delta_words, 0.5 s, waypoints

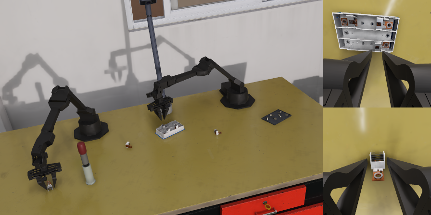R -650 1082 1259, 0 100 0, -95 0 -33, 33. L -99 1005 1675, 1 100 -1, -83 0 -57, 17. Camera 1095, -5 49 87, 99 10 0

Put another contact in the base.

R right 0 close 22 L right 0
